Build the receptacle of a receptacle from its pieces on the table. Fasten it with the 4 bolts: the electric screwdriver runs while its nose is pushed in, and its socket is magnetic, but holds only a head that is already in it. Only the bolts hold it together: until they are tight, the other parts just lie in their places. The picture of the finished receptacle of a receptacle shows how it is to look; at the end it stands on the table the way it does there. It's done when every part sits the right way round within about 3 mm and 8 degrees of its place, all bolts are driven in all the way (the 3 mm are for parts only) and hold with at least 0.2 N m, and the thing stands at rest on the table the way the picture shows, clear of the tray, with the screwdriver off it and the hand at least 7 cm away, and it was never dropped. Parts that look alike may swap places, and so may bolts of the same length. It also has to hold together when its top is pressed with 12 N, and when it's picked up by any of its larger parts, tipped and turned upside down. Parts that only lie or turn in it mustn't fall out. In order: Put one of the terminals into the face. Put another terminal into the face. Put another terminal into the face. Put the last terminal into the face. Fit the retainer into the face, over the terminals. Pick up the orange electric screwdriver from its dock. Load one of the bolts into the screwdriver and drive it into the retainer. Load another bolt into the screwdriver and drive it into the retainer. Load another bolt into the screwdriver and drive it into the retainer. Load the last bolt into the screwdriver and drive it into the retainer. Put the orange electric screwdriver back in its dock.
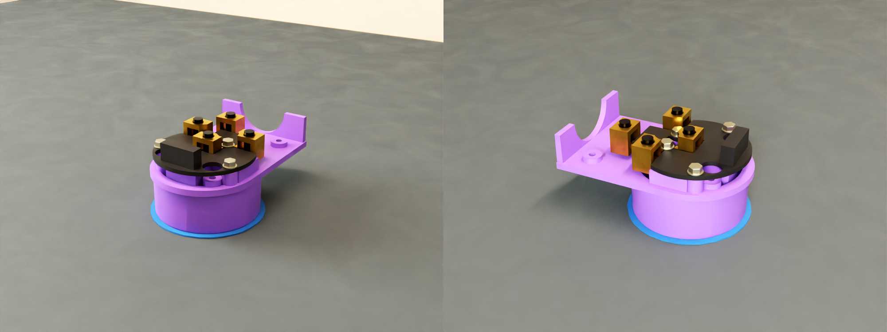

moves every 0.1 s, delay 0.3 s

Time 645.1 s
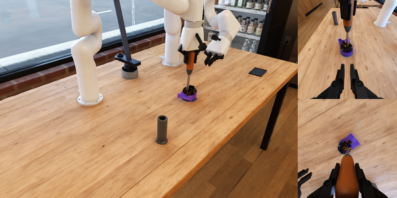C531 R548607524501600497407500464035e444520519 L578622555442554439427499569013e545518633

R499507500
hold
hold
hold
R500507500
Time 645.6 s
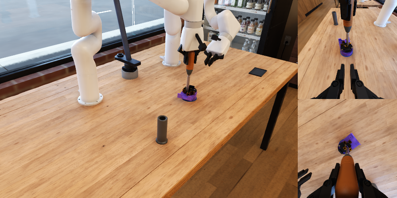C531 R548607524501600497407500464035e443520519 L578622555442554439427499569013e545518633

hold
R499507500
R499507500
hold
hold
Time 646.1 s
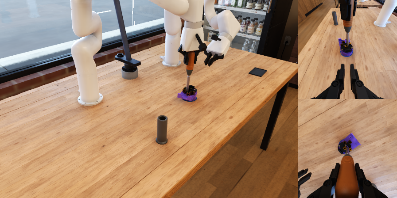C531 R548607524501600497407500463035e444520519 L578622555442554439427499569013e545518633

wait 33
L499501498500502500500
R499505500 L495503494500505501500
R499503500 L489507488499509503487
R499501500 L482511481497514505500
R500500500 L476515473496519506500
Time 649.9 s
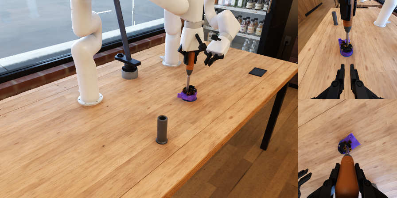C531 R548607524501600497407500464035e444520519 L578622554441554440428499569013e546518633

R499500500 L472517468495522507500e557523479
R500499500 L470518466494523508500
L474517472495519508500
L478517477496514506500
R500500501 L482517484498509504500
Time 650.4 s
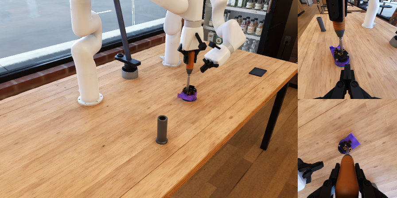C531 R548607524502600497407501464035e443520520 L567628543422545457451498587000e567524626

L489513491498504501500
L494509496
L496505499
hold
R500500500
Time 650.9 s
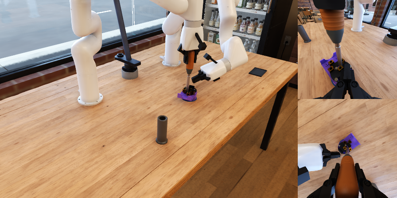C531 R548606524502600497407501464035e443520520 L557637532410534474472500596000e583538615

hold
hold
hold
hold
hold
hold
